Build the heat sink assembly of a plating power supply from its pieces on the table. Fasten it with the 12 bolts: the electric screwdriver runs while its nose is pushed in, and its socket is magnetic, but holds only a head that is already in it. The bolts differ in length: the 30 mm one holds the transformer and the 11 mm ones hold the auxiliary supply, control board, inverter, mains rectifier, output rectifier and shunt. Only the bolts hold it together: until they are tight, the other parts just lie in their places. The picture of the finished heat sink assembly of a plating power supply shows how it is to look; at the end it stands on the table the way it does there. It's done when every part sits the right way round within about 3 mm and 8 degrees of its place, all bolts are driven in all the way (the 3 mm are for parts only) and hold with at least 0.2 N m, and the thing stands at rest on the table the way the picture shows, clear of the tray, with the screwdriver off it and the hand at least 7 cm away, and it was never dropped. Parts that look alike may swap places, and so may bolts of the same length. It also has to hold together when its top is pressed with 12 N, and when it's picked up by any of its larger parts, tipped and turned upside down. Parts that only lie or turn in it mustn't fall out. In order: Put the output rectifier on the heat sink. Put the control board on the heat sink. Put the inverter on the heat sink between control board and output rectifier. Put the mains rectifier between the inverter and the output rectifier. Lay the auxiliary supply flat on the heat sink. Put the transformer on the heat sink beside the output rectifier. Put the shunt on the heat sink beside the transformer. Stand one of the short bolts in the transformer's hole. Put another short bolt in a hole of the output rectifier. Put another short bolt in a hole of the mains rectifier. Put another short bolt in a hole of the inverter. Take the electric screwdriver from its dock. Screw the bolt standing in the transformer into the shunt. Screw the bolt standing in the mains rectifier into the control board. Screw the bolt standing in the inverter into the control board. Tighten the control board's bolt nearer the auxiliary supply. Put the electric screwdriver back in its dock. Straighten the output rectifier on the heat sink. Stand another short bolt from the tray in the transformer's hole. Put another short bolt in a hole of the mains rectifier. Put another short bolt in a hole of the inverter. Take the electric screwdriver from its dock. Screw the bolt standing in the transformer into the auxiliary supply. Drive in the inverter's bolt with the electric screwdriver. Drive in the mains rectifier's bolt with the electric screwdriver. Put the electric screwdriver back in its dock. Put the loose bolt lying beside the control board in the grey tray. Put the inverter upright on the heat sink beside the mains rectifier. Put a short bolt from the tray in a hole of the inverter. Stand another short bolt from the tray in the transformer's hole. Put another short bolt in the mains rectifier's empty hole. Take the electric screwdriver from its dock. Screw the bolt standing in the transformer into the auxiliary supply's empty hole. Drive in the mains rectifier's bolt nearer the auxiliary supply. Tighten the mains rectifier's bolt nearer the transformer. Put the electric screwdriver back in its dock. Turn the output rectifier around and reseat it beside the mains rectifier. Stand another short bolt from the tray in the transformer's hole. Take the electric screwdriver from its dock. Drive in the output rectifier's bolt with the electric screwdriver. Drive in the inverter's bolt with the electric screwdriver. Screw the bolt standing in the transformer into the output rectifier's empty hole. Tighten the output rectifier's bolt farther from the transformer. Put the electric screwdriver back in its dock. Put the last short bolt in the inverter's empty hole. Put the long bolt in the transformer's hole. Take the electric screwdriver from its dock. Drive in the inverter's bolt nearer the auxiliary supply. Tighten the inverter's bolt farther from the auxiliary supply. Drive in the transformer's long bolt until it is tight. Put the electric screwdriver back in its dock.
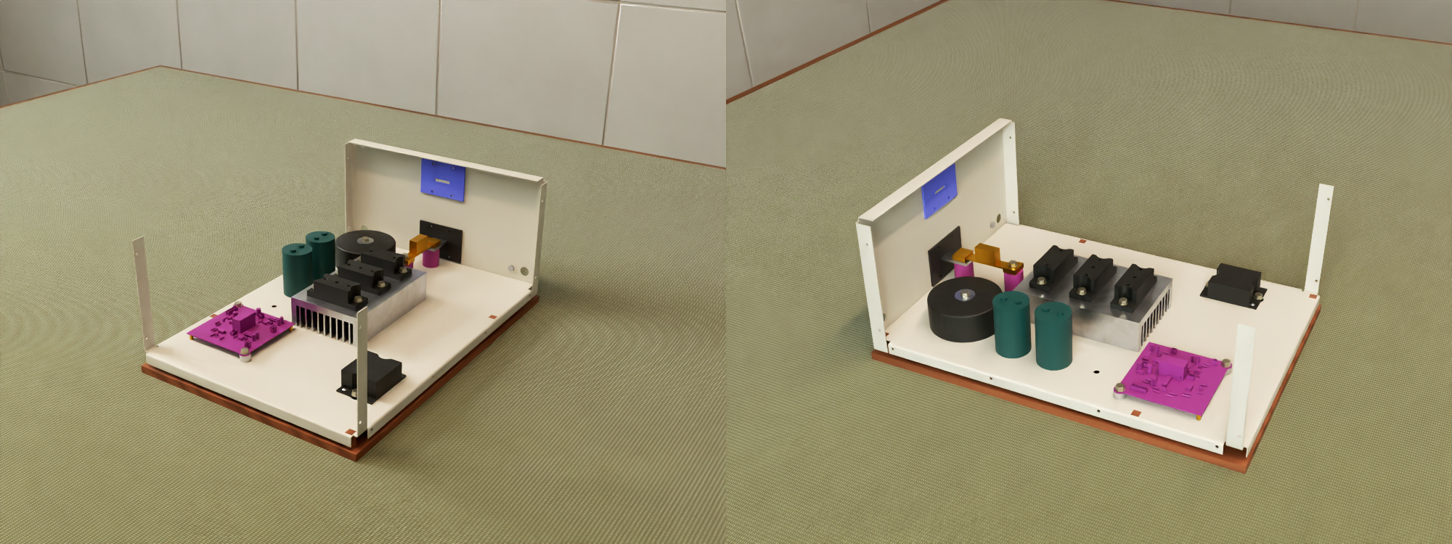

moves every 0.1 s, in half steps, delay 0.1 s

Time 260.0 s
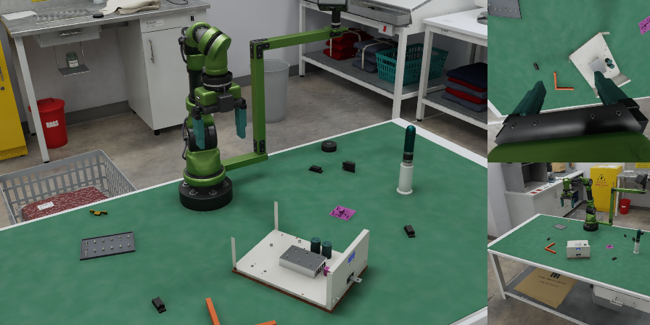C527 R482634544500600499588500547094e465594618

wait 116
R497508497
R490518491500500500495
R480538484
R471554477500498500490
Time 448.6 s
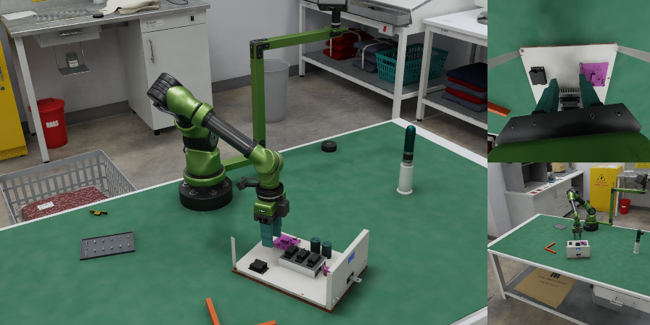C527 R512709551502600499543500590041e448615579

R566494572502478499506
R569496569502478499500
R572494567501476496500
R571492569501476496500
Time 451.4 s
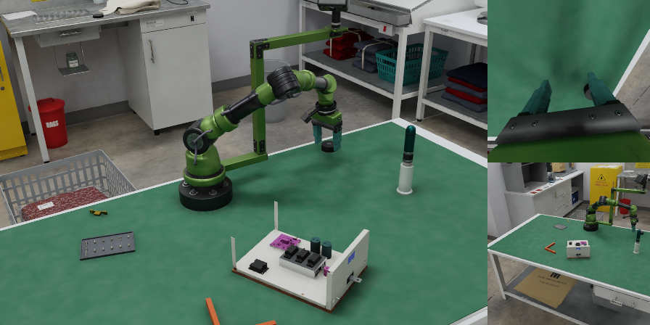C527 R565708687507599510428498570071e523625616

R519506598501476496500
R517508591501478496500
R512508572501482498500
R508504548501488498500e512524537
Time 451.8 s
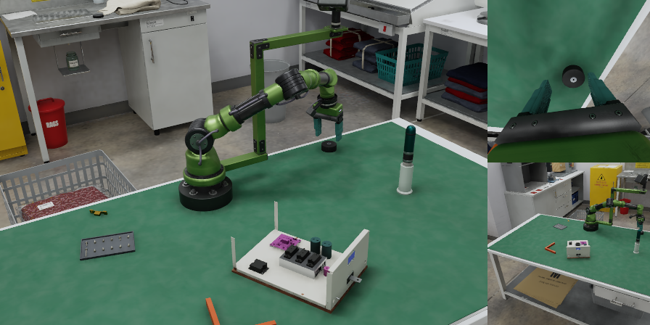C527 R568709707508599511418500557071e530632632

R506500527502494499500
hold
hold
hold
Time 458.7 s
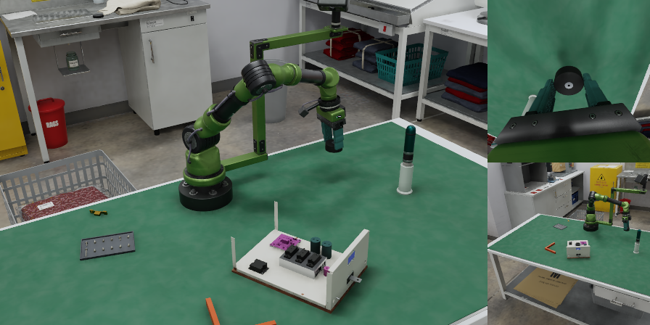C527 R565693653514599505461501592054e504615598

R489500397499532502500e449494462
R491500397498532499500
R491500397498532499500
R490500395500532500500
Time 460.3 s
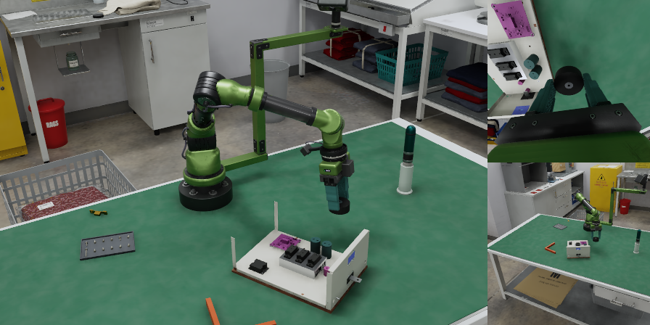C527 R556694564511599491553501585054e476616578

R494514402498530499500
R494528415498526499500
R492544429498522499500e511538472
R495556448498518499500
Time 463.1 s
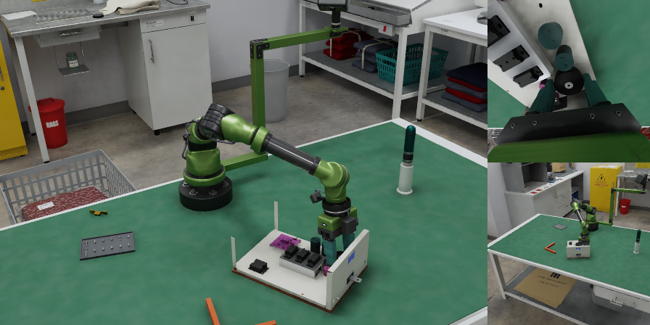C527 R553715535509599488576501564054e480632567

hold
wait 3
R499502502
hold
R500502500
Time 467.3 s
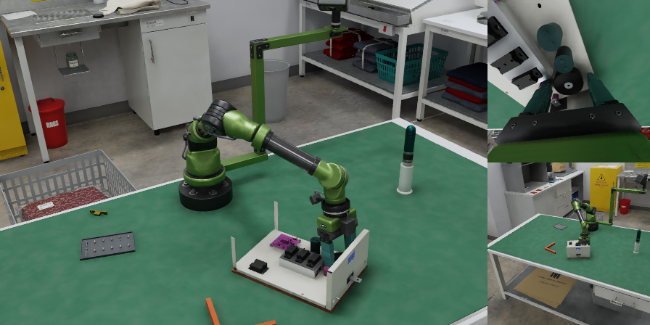C527 R553716535510599488577500564068e481629569

R500500500500500500497
R500496500
R500490500
R502480501500500500496
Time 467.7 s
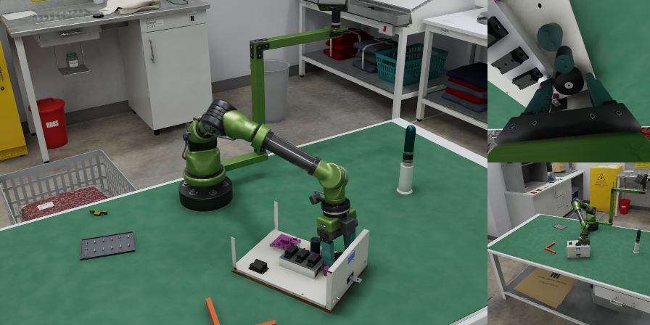C527 R553715535509599488577500564065e481629569

R502470501
R502468501
R501476498
R501486498
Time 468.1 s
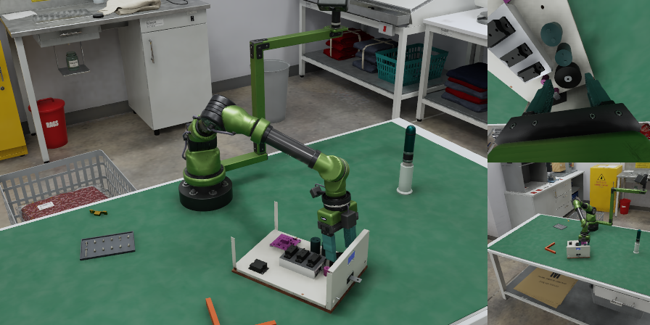C527 R553710535510599488577500564061e481627570

R500494500
hold
hold
hold
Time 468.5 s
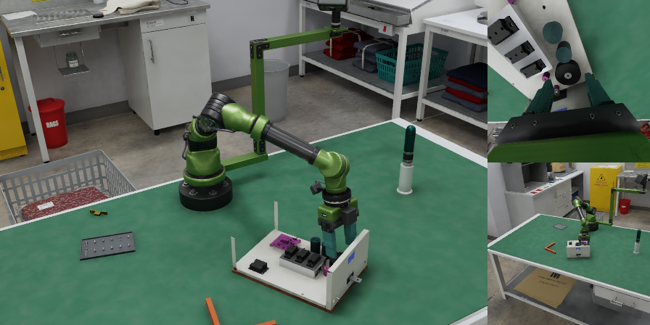C527 R553708535509599488577500564061e481626571

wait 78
R495498503500504500500
R488498507500508500500
R475496515500518500500
R462492522500526500505
R454488528500532500500
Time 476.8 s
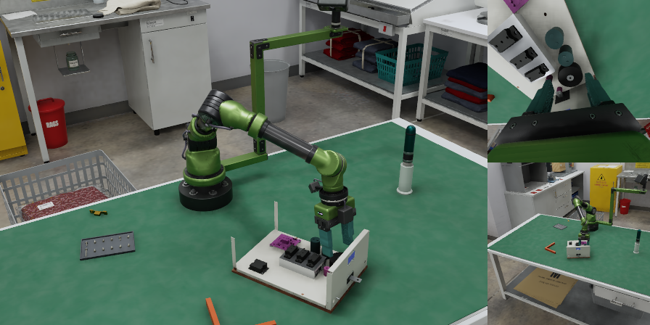C527 R551708537509599487581500559061e479624572

R451488531500534500500
R448488533500536500500e464462529
R446488534500538500500
R447488532500538500500
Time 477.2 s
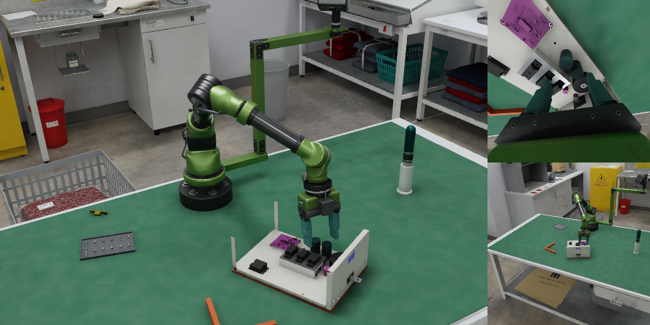C527 R540705543506599485593500537066e472615578

R449490531500536500500
R450494533500536500500
R448494533500536500500
R447494532500536500500
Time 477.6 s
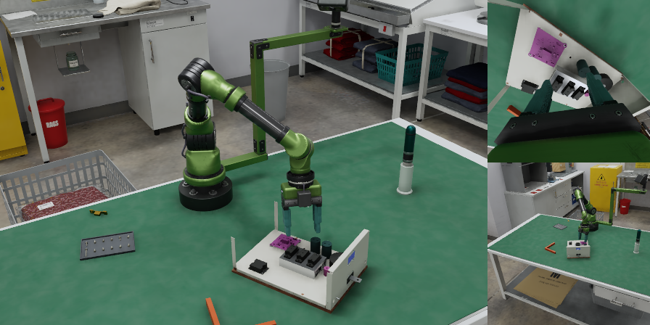C527 R529703550502599484599500510066e467607586

R445492529500536500500
R444494527500536500500e480474544
R442494526499536502500
R435494520499536502500
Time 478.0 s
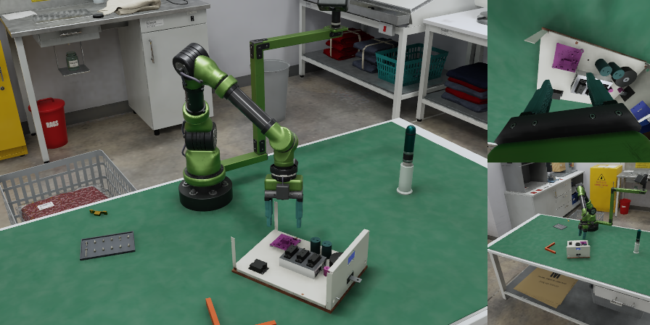C527 R518702557498599483599499483066e463601597

R424494510500534500500
R410496502500532500500
R401496495502532501500
R398496492501532502500
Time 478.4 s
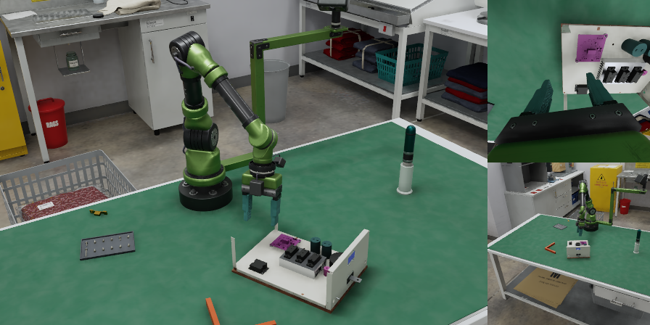C527 R501700559494598484591499459066e460596609

R397496490499532502500e514488550
R396496492499532502500
R398496492500530500504
R401498495500532500500
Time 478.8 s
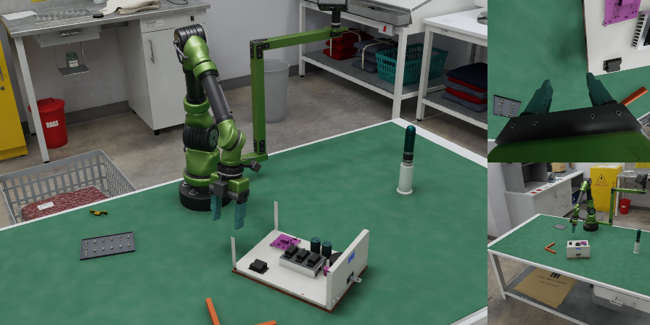C527 R480700557489598486579500438066e461593620

R411498498499534502500
R424498502499534502500
R438500506499536502500
R443502508499536502500
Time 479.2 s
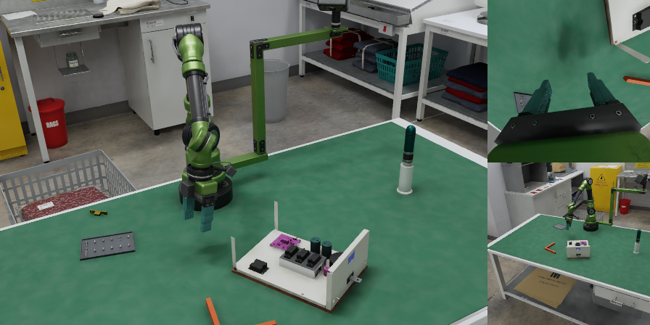C527 R460699557486598489561500421070e461593622

R445500510499536502500
R446500513499536502500
R446498513499538502500
R446500513500538500500
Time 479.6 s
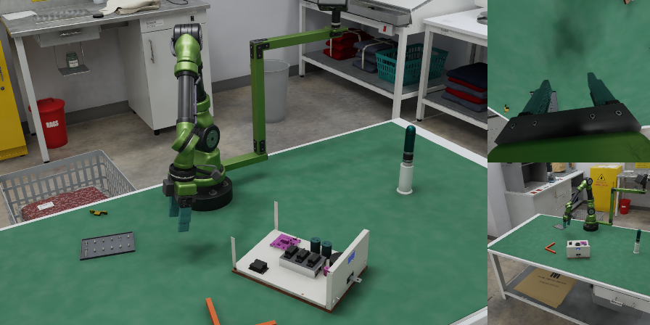C527 R449699559483598493538500407070e460593623

R447500515500536500500
R449500518501536502500
R448498520501536502500
R448500520499536502500
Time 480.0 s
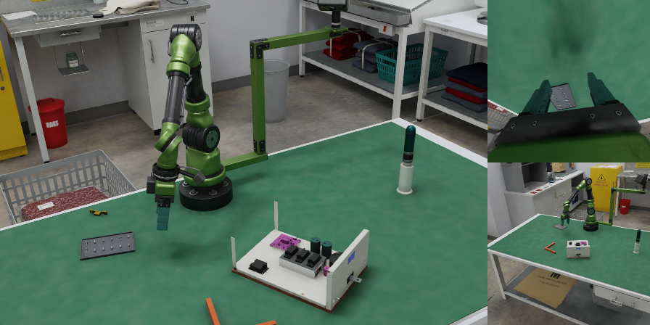C527 R437699562481598498511500401070e458593622

R447502522499536502500e500500494
R447502522500536500500
R449498524500538500500
R448500526499540502500
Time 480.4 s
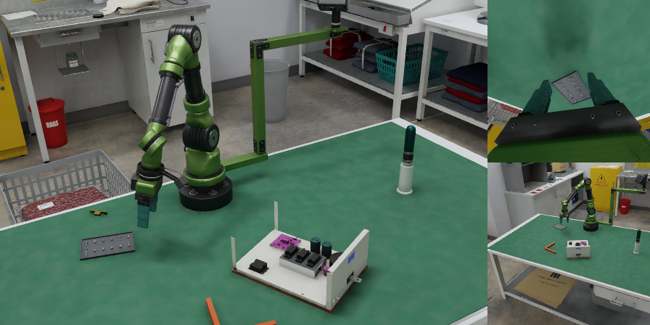C527 R426700567481598503485500401070e457593621

R451502525501538502500
R452504529502536501500
R453504532500536500500
R455504532499536502500e495502488
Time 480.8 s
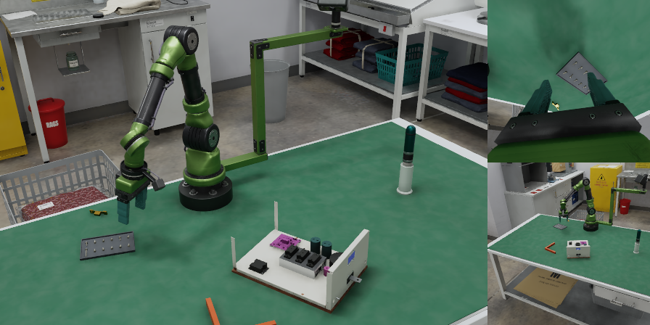C527 R416700572482598509457500410070e455594619

R455506530501536502500
R458506529502536501500
R457506531500538500500
R461506532500538500500
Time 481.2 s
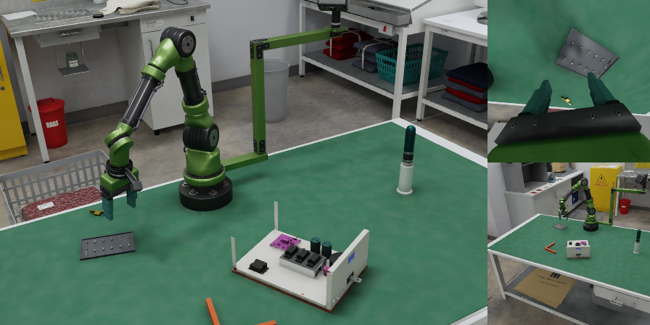C527 R406701579485598513435500424070e453594616

R463506533501536502500
R464508535501536502500
R466510538500536500500e490508478
R466512536500536500500
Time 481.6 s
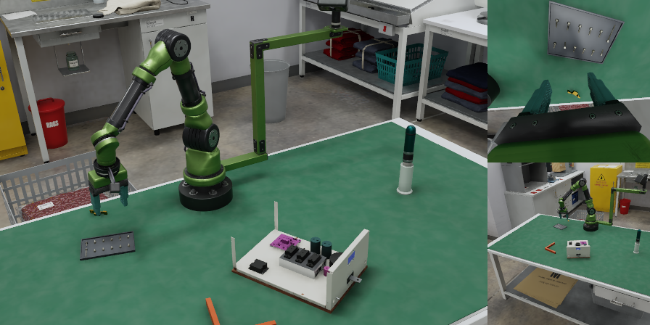C527 R398703586488598518416500445070e450595614

R464512535502536501500
R466512538502538501500e483512474
R468512536500536500500
R471514535499536502500e484514470
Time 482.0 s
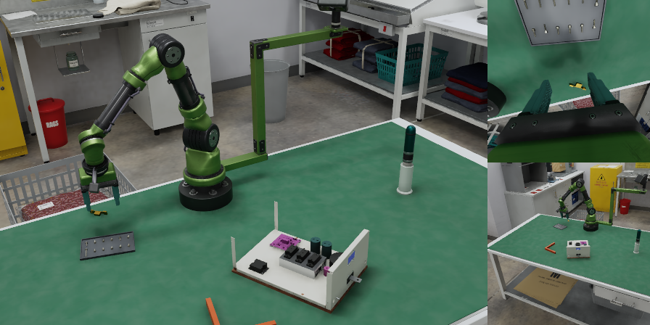C527 R390705594494598521404500470070e446598608

R470514539501536502500
R471516539502536501500e479520465
R471516541500536500500e476524461
R473516536500534500500
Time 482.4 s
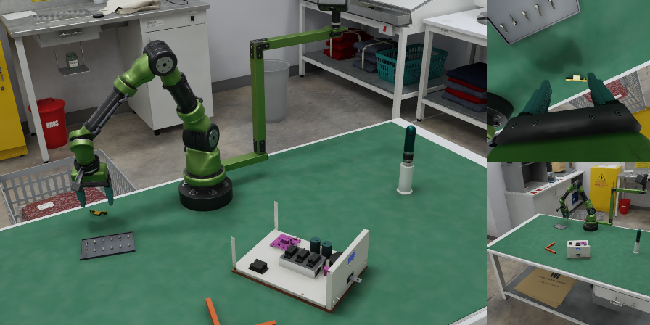C527 R384708602499598522400500497070e442601602

R478514533502532501500e476524468
R482512526502524501500
R487508515500514500500e489516480
R493504508500508500500
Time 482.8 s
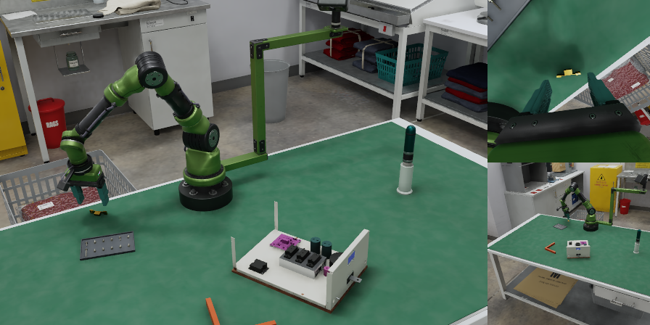C527 R379711609504597522402500520070e437606595

hold
hold
hold
hold
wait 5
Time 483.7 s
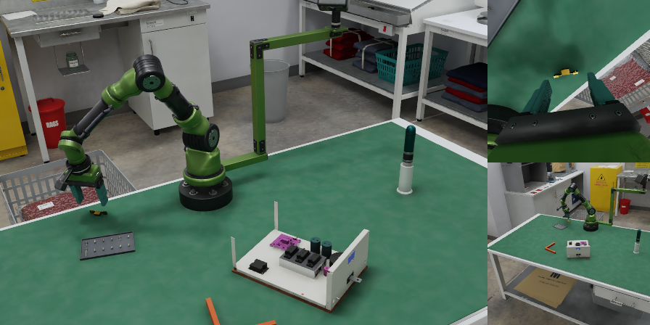C527 R378712610505597522403500523070e436607594

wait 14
R500506500
R502512499e500508487
R507524498e501516477
R509532497
R507536498
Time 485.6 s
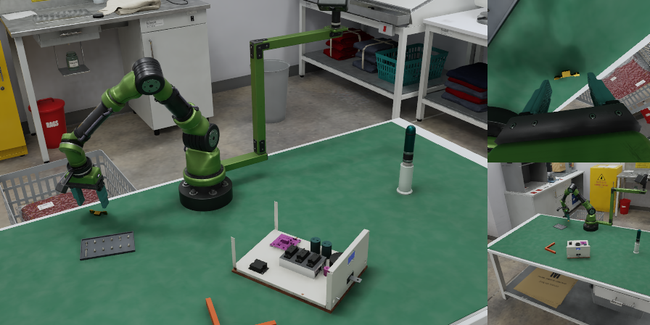C527 R379715610505597522403500523070e436609591

R503534497e489520480
R501528498e494520477
R500518500e497516482
R500508500
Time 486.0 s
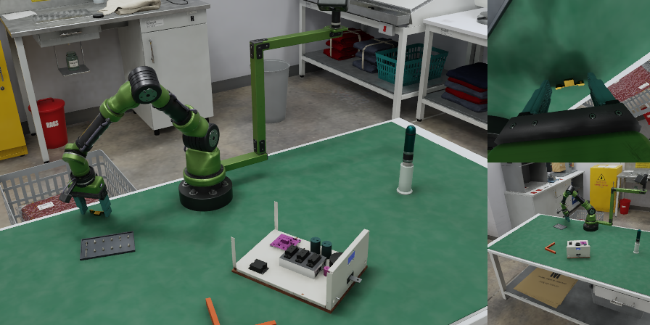C527 R380722609505597522403500523070e433614587

hold
hold
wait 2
R500500500500498500497
hold
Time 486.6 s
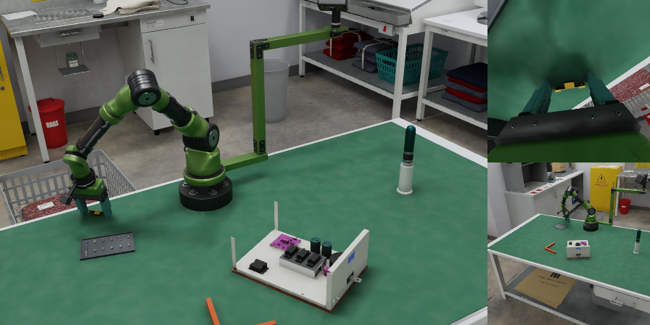C527 R380723609505597522403500523070e433614586

hold
hold
hold
hold
R500500500500500500497
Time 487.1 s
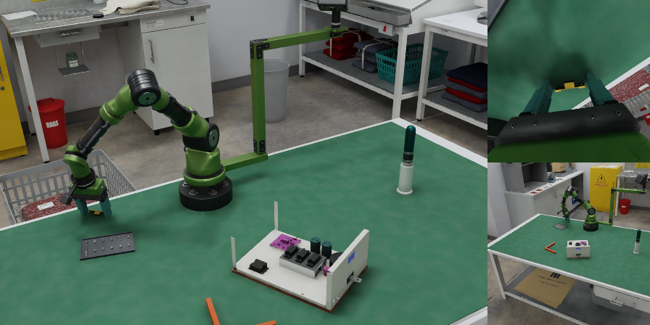C527 R380723609505597522402500522067e433614586

hold
R500500500500500500497
hold
R500500500500500500497
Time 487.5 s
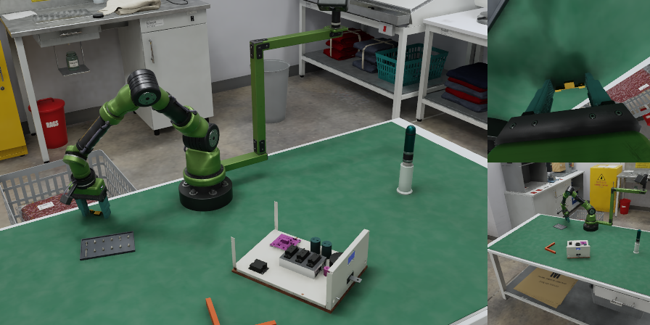C527 R380723609505597522402500522062e433614586

hold
R500500500500500500497
hold
R500500500500500500497
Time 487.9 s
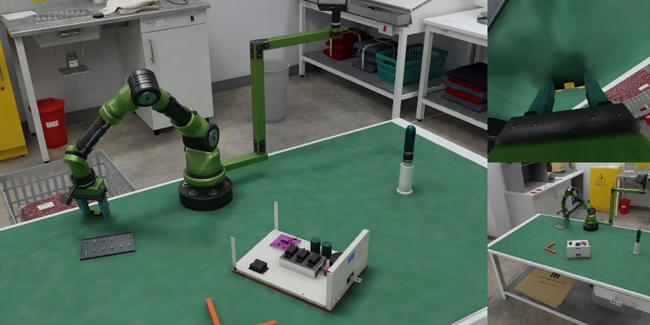C527 R380723609505597522402500522056e433614586

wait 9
R500496500
R501490498498500501500
R503484490494500500500
R506482481490498499500
R510482467482494499500
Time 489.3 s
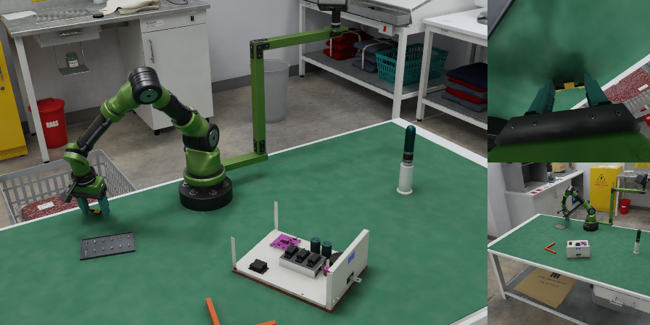C527 R380721608505598520402500522056e434613587

R516484455473490498500
R520488448469490499500e514474531
R522492440467490498500
R521492437467490498500e509486517
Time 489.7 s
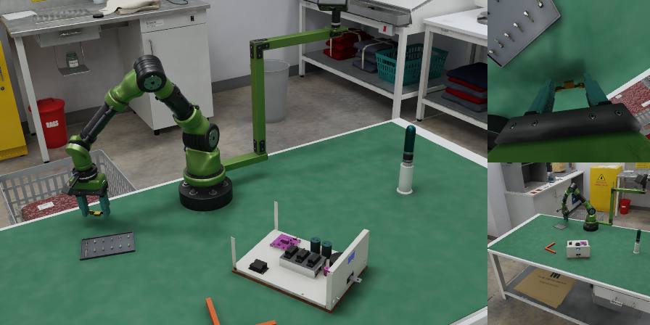C527 R383717600505600503401504516056e437607594

R518492439466490500500e509490511
R521492437466488500500e505492510
R523494436467488498500e502496509
R523494438467490498500e497500503
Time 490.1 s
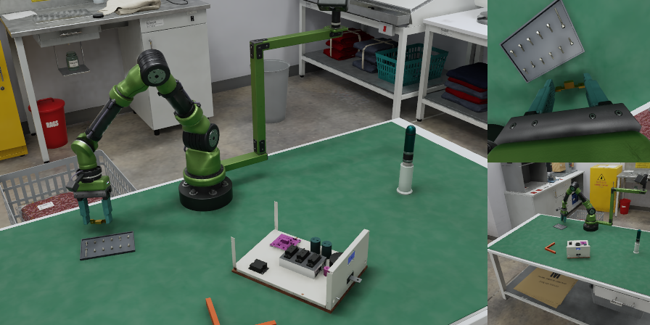C527 R387716586506598479400507506056e439605597

R522496442467490498500e494504498
R522496442465490498500e492506493
R522496440465488498500e491510489
R524496440466488500500e491514483
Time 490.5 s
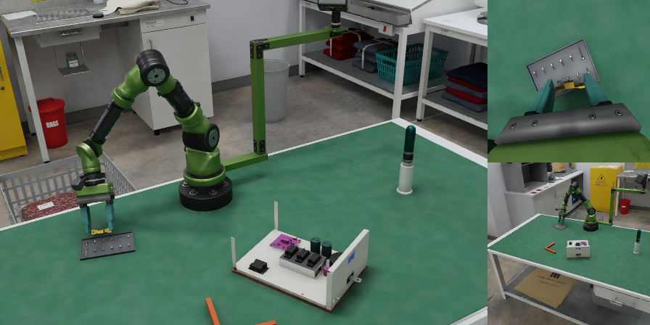C527 R392715573509589456400509497056e438605596

R524496442466490500500e488518478
R522498442467490498500e485522475
R522502440467488498500e480528471
R522504440466488500500e479534466
